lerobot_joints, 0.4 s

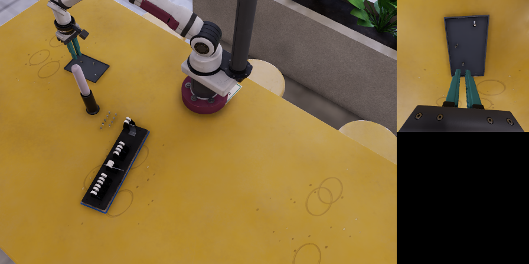R joints 70 57 70 -16 58 2, 174 -491 798, 0 -5 -100, 100 4 0, 11. Camera 673 495 1875, -41 -32 -85, -62 79 0
{"j1.pos": 70.3, "j2.pos": 57.2, "j3.pos": 70.3, "j4.pos": -16.5, "j5.pos": 57.7, "j6.pos": 2.2, "grip.pos": 14}

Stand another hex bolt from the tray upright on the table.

{"j1.pos": 69.8, "j2.pos": 56.3, "j3.pos": 73.8, "j4.pos": -15.8, "j5.pos": 54.7, "j6.pos": 6.1, "grip.pos": 14}
